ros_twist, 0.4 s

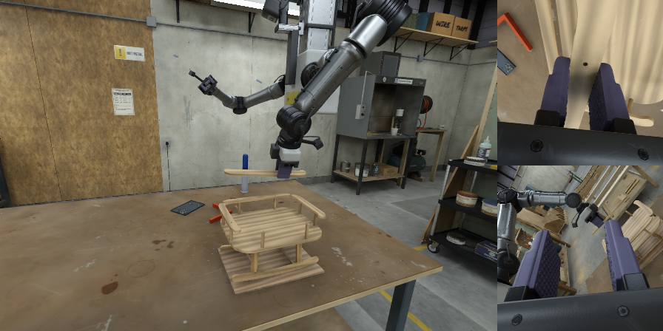R 516 -59 614, 1 100 0, 71 -1 -70, 42. L 276 513 318, 0 -37 -93, 4 93 -37, 21. Base. Camera 492 1196 519, -15 -96 -25, -99 15 3

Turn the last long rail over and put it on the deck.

right_twist: {linear: {x: 0.000, y: 0.000, z: 0.000}, angular: {x: 0.00, y: 0.00, z: 0.00}}
right_gripper: {position: 0.042}
left_twist: {linear: {x: -0.056, y: 0.180, z: -0.126}, angular: {x: 0.43, y: 0.09, z: 0.27}}
left_gripper: {position: 0.016}
cmd_vel: {linear: {x: 0.000, y: 0.000}, angular: {z: 0.000}}
